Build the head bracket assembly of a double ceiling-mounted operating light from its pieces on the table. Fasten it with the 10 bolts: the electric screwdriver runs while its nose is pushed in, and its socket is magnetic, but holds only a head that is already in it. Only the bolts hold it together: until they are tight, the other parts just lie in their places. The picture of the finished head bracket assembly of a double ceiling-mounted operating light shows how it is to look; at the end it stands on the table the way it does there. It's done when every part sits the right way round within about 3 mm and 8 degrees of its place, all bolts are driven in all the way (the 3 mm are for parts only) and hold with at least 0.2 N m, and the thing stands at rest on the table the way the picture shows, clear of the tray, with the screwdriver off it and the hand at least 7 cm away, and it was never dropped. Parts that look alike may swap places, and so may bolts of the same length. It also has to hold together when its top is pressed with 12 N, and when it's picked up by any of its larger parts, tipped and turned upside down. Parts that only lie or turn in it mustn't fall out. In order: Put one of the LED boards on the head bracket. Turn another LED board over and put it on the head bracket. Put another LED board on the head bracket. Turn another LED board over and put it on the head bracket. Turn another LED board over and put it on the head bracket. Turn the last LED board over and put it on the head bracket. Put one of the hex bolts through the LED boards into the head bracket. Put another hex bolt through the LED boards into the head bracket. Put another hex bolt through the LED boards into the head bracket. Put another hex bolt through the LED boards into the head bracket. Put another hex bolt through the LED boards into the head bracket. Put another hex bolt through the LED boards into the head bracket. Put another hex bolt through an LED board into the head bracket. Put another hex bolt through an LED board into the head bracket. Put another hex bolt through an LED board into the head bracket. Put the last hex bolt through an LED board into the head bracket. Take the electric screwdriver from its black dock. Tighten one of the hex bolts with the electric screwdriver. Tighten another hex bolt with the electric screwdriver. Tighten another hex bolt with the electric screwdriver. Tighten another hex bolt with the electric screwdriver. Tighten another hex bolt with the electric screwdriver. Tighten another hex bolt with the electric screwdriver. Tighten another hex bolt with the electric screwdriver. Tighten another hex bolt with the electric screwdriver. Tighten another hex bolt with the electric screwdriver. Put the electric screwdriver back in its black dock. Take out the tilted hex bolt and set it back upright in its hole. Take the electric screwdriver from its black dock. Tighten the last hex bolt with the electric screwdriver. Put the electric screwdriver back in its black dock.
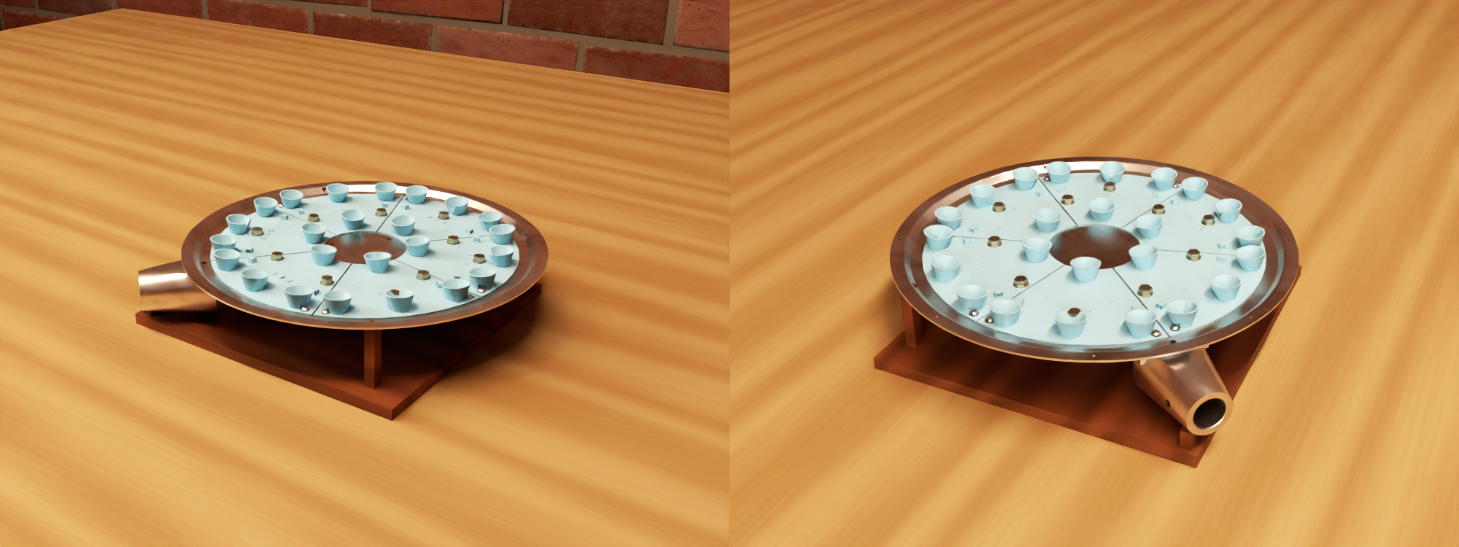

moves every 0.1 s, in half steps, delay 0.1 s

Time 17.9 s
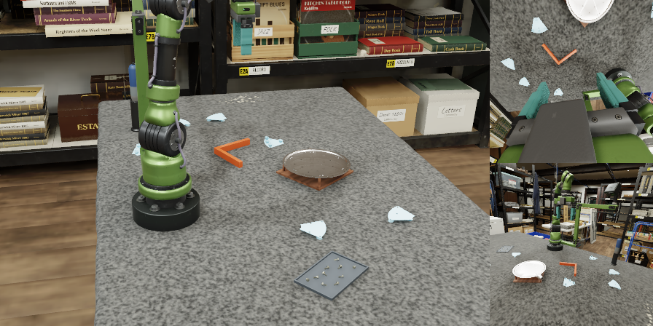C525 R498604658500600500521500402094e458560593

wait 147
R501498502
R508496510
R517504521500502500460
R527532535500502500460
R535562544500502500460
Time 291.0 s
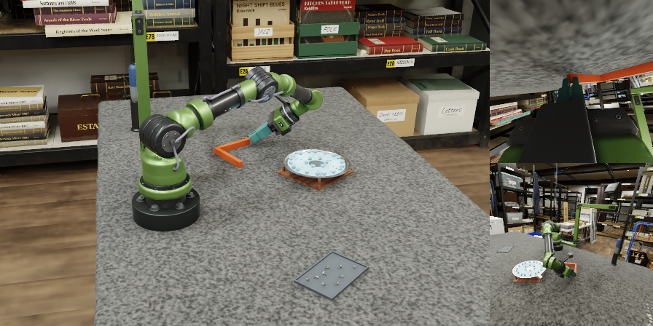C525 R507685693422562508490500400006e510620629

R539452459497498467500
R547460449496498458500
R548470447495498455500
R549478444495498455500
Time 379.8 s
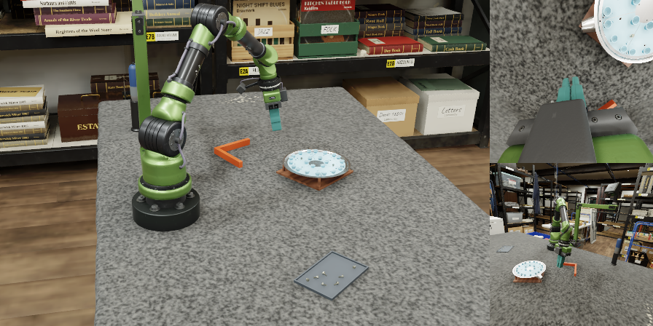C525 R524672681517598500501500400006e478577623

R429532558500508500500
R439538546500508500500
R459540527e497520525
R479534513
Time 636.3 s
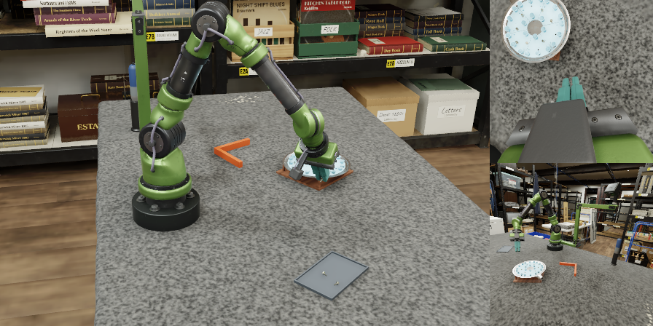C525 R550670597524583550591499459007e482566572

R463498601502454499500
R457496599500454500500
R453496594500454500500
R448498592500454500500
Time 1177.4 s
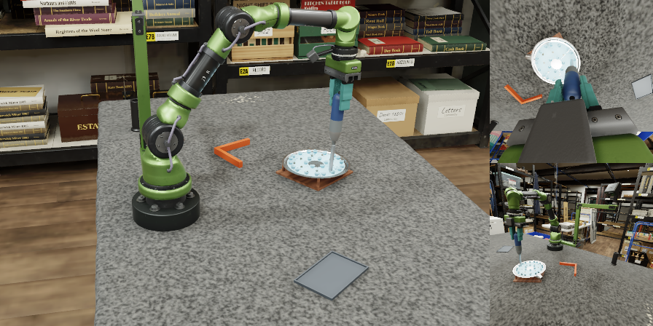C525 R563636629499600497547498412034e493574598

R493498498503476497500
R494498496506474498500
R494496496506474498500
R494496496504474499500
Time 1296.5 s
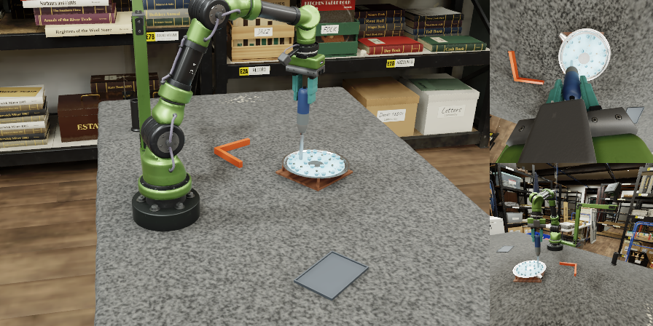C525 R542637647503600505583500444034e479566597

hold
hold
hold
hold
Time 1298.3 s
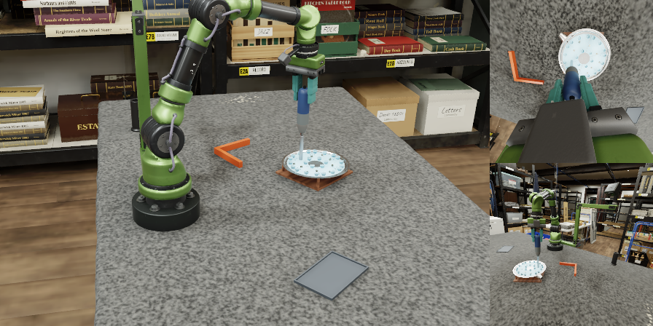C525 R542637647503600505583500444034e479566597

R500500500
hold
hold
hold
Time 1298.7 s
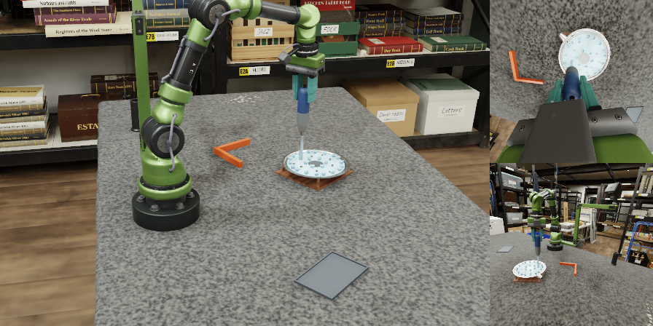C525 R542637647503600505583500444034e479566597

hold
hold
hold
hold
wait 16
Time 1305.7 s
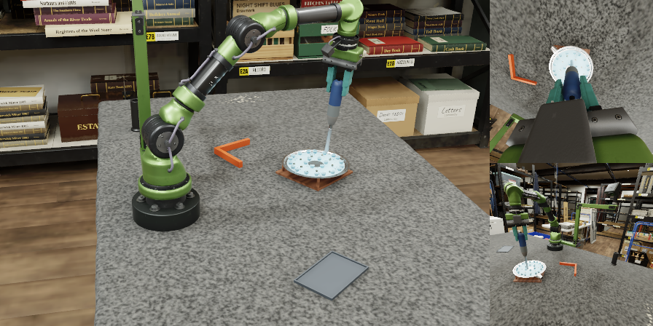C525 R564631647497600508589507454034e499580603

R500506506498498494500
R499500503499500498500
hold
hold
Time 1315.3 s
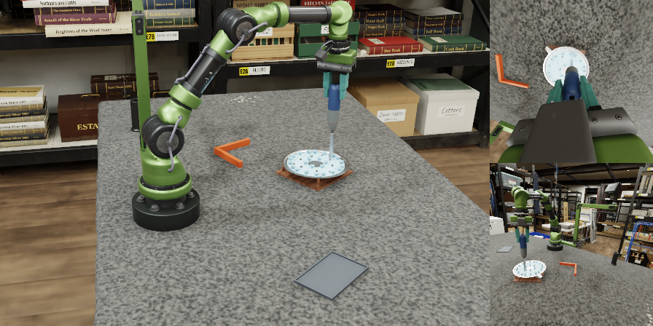C525 R563634646503600505590499456034e495576602

hold
hold
hold
hold
hold
hold
hold
hold
hold
hold
hold
hold
hold
hold
hold
hold
hold
hold
hold
hold
hold
hold
hold
hold
R498498501
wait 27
R499498498
R499498496502500499500
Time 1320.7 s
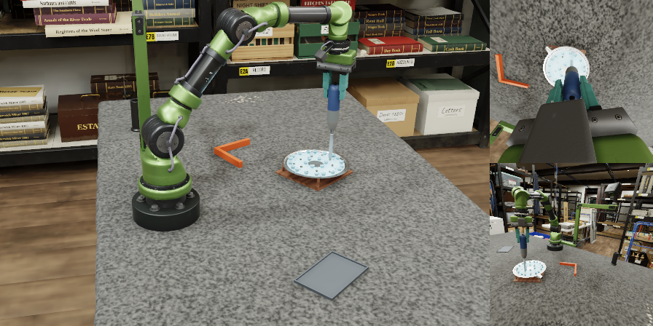C525 R563634646503600505590499456034e495576602

R499496496
hold
hold
R500498500
hold
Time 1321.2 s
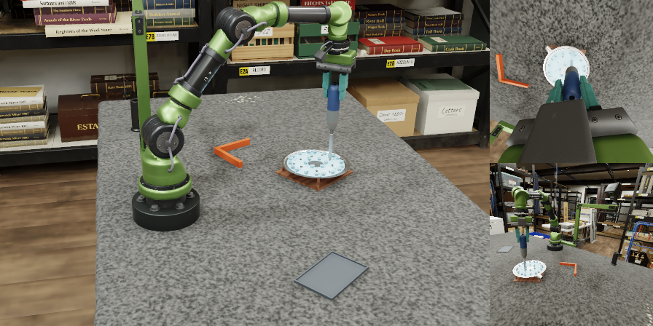C525 R562634646504600506590499456034e494575601

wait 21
R501498497503500501500
R503500497
hold
hold
hold
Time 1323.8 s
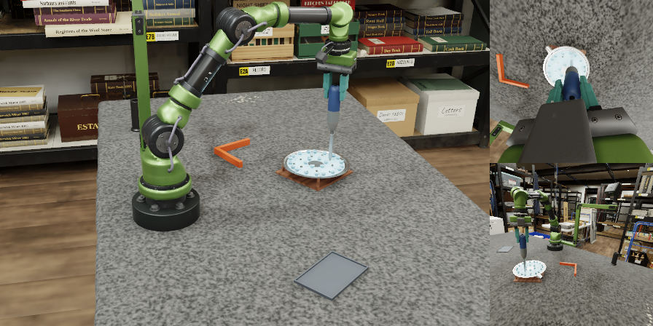C525 R563635645503600507590500456034e494575601

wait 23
R500500500
R500502500
R500502500
R500502500
hold
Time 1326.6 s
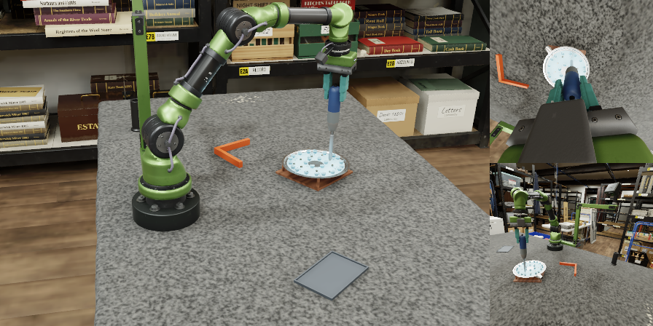C525 R563635645503600507590500456034e494576601

hold
hold
hold
hold
hold
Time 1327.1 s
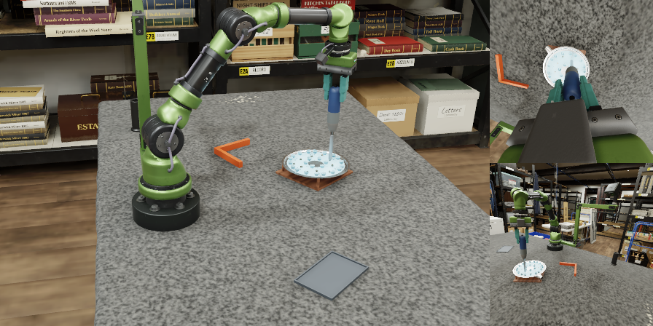C525 R563635645503600507590500456034e495576601

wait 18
R500500500
R500502500
R500506500
R500510500
R500512500
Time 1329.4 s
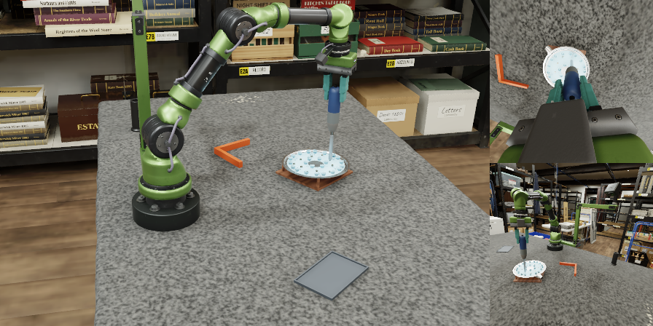C525 R563636645503600507590500456034e495576601

R500512500
R500512500
R500512500
R499512498
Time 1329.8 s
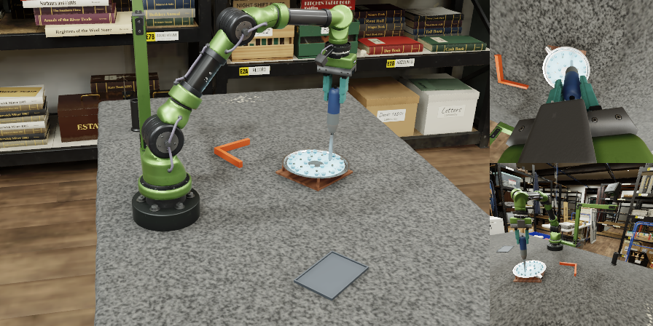C525 R563636645503600507590500456034e495576601

R499512498
R500514500
hold
hold
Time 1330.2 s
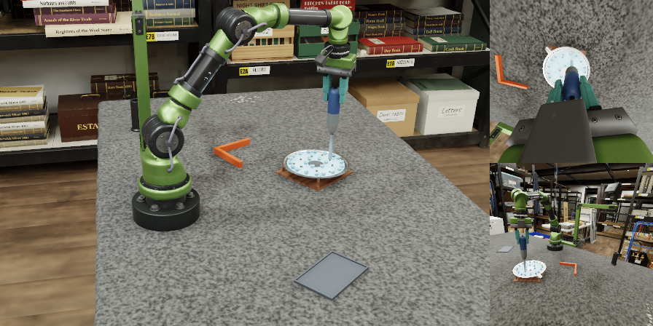C525 R563636645503600507590500456034e494575601

hold
R501516497
hold
hold
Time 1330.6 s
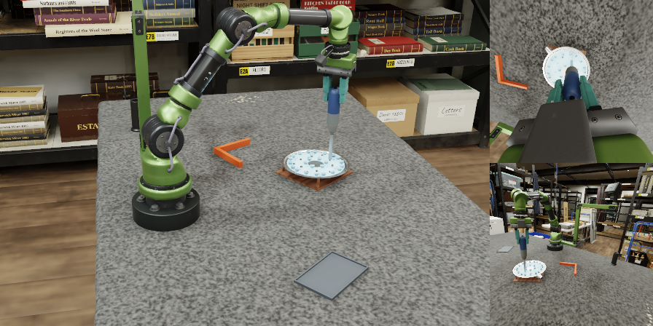C525 R563636645503600507590500456034e494575601

R500516500
hold
hold
hold
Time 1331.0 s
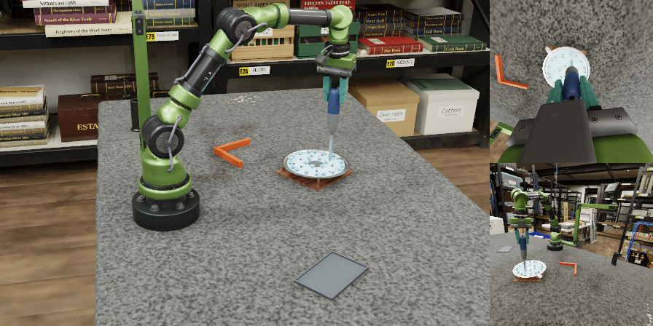C525 R563636645503600507590500456034e494575601

hold
hold
hold
hold
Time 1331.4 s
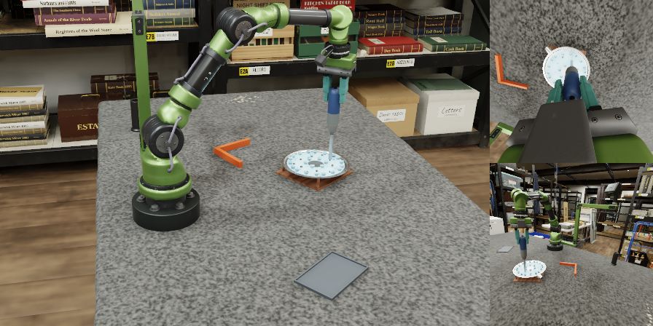C525 R563636645503600507590500456034e494575601

hold
hold
hold
hold
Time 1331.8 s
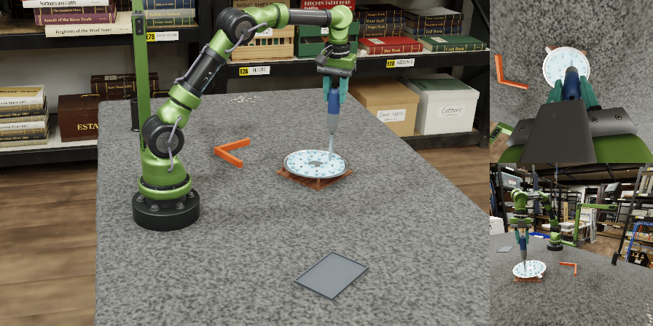C525 R563636645503600507590500456034e494575601

hold
hold
hold
R499514498
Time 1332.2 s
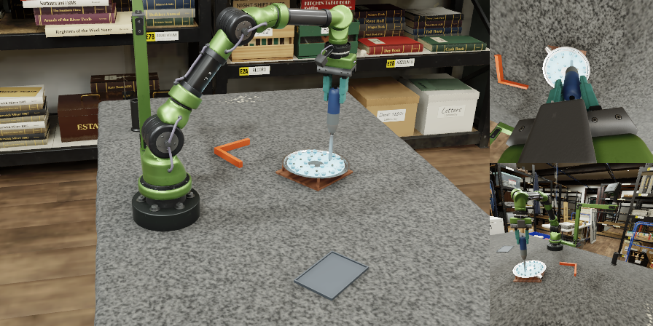C525 R563636645503600507590500456034e494575601

R499512498
R500508500
R500504500
R499504498
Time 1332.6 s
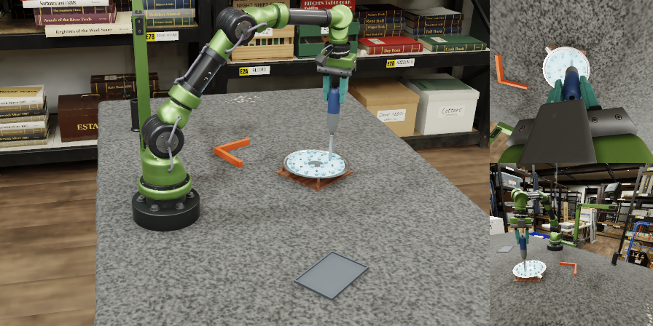C525 R563636646503600507590500456034e494575601

hold
hold
R500506500
hold
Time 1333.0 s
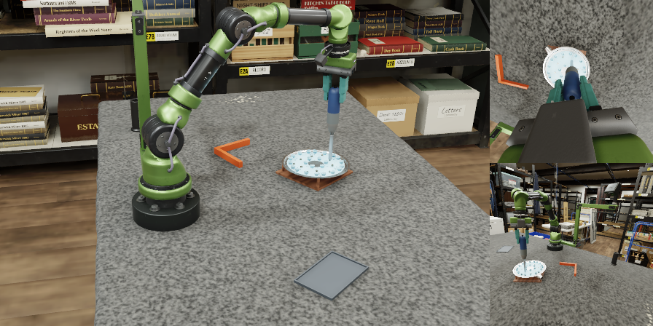C525 R563636645504600507590500456034e494575601

hold
hold
hold
hold
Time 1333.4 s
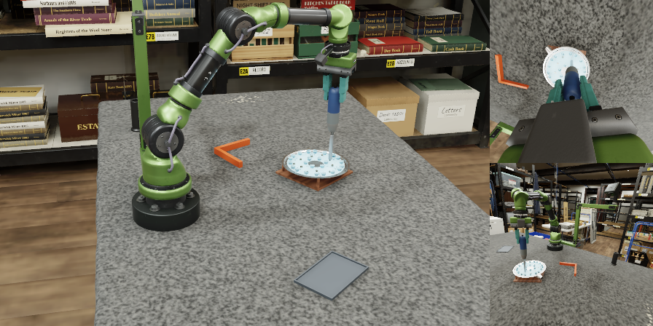C525 R563636645503600507590500456034e494575601

hold
hold
hold
hold
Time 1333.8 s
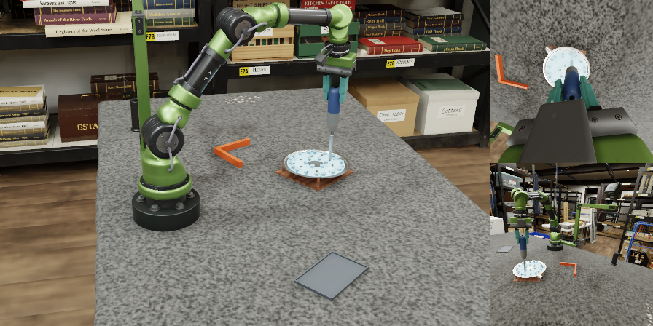C525 R563636645504600507590500456034e494575601

hold
hold
hold
hold
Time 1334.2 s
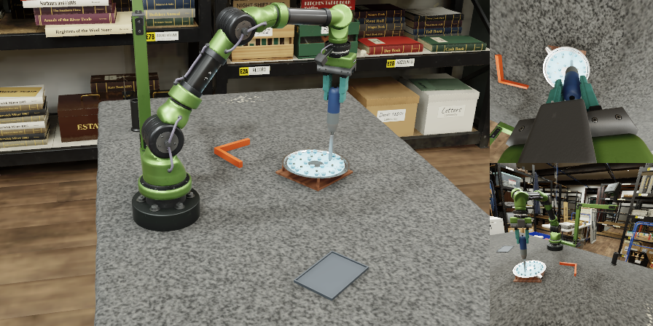C525 R563636645504600507590500456034e494575601

hold
hold
hold
hold
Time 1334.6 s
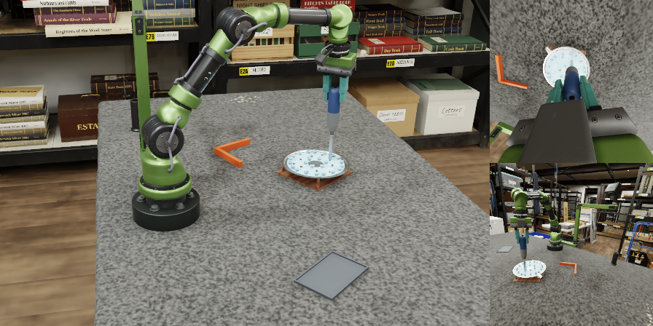C525 R563636645503600507590500456034e494575601

hold
hold
hold
hold
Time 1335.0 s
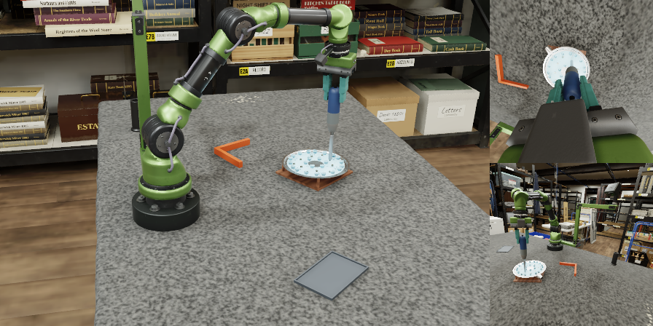C525 R563636645503600507590500456034e494575601

hold
hold
hold
hold
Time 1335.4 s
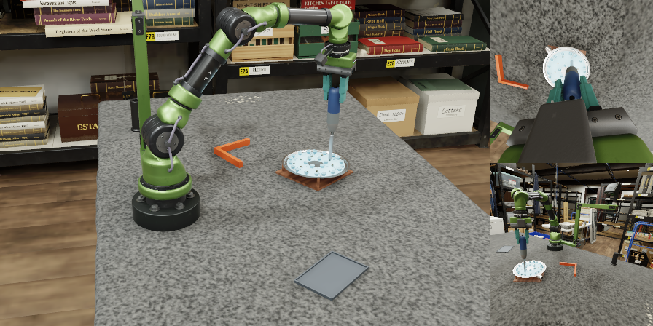C525 R563636645503600507590500456034e494575601

hold
hold
hold
hold
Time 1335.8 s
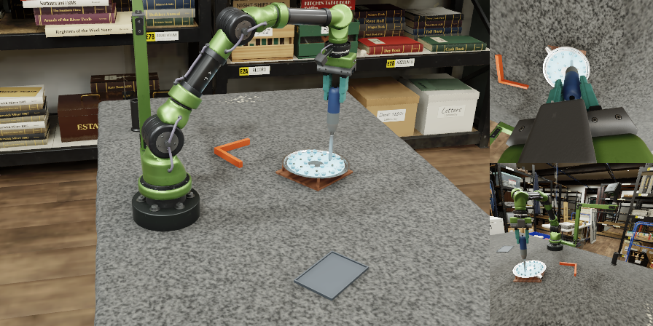C525 R563636645503600507590500456034e494575601

hold
hold
hold
hold
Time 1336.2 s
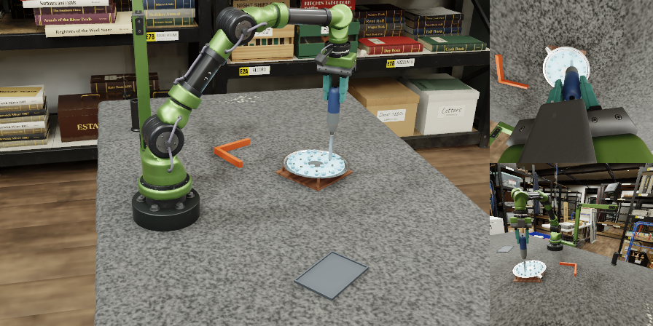C525 R563636645503600507590500456034e494575601

hold
hold
hold
hold
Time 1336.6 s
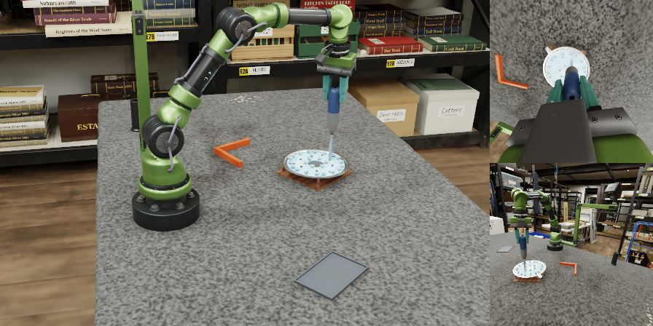C525 R563636645503600507590500456034e494575601

hold
hold
hold
hold
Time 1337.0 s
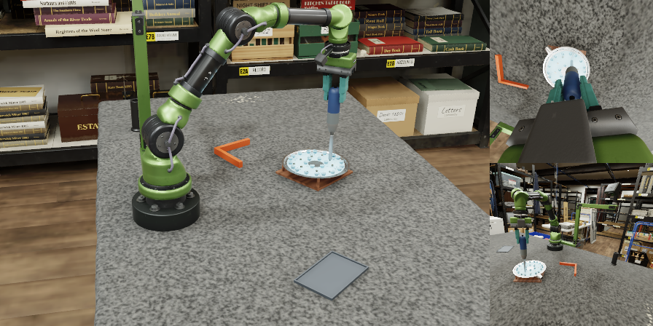C525 R563636645504600507590500456034e494575601

hold
hold
R500502500
R500498500
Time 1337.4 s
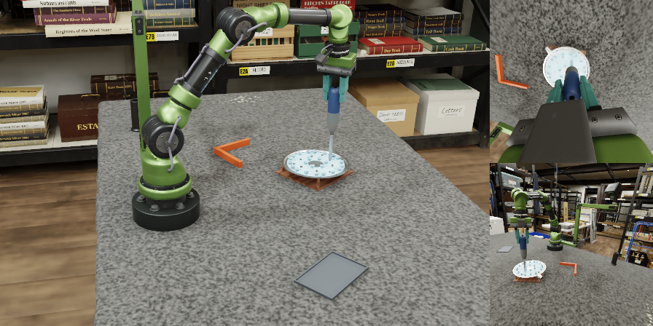C525 R563636645503600507590500456034e494575601

R500498500
R499498498
hold
hold
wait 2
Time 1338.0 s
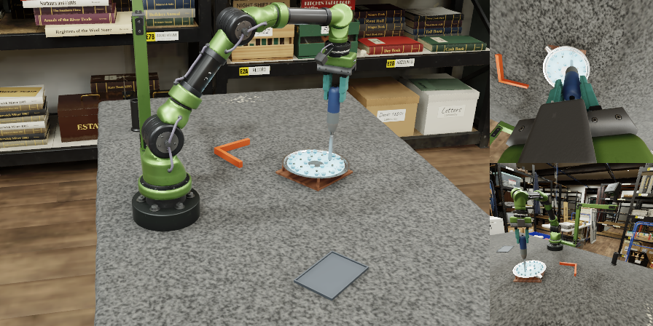C525 R563635645503600507590500456034e494575601

hold
hold
hold
hold
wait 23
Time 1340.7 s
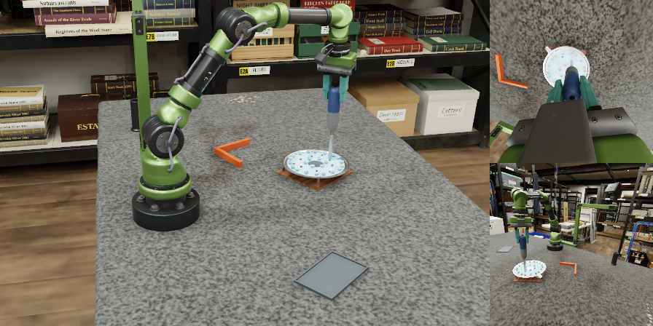C525 R563635645503600507590500456034e494575601

hold
hold
hold
hold
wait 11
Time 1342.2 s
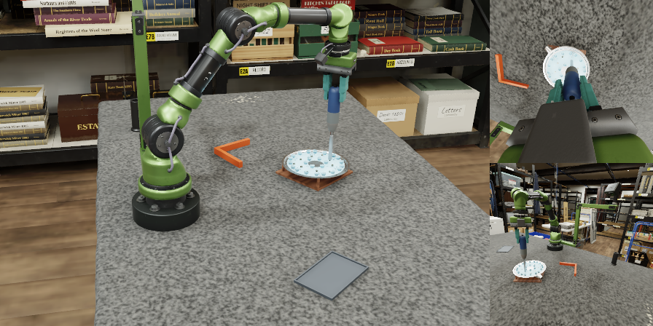C525 R563635645503600507590500456034e494575601

hold
hold
hold
hold
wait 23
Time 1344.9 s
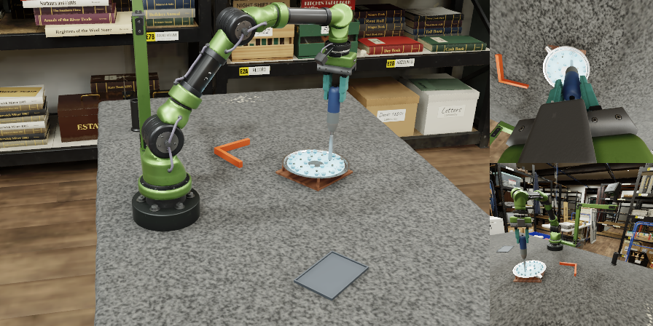C525 R563635645503600507590500456034e494575601

hold
hold
hold
hold
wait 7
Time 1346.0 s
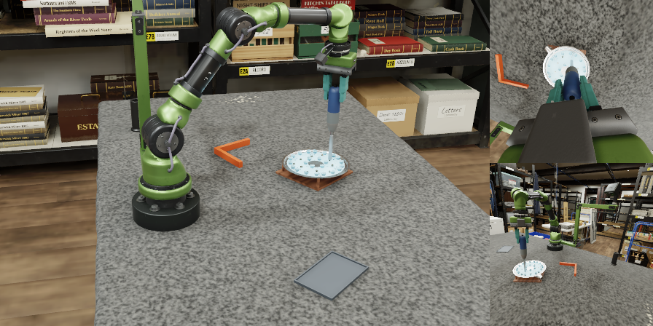C525 R563635645503600507590500456034e494575601

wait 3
R500502500
R500506500
R502508499
R502512499
R500512500
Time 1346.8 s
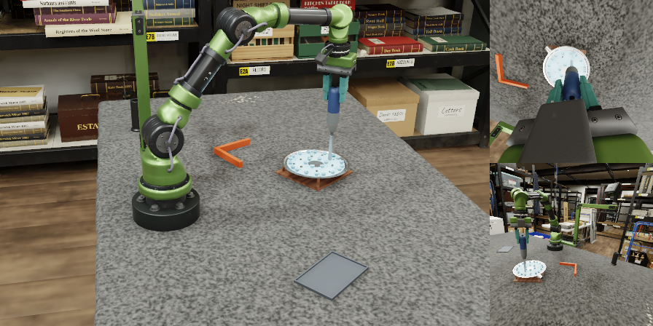C525 R563636645503600507590500456034e494575601

R501512502
hold
hold
hold
